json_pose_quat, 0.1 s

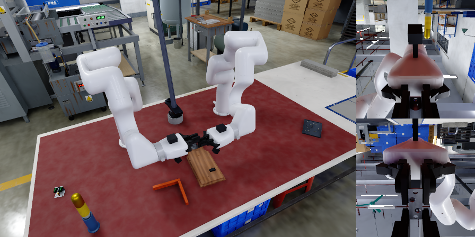R 442 -92 226, 0 100 0, -100 0 2, 12. L 441 -49 188, 0 -100 2, 100 0 -1, 11. Camera 1057 -404 858, -74 30 -60, 41 91 -6
{"right": {"position": [0.442, -0.092, 0.226], "rotation": [0.496, -0.496, 0.504, 0.504], "gripper": 0.012}, "left": {"position": [0.441, -0.049, 0.188], "rotation": [0.503, 0.492, 0.498, -0.507], "gripper": 0.011}}

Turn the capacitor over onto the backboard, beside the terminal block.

{"right": {"gripper": 0.025}, "left": {"gripper": 0.000}}
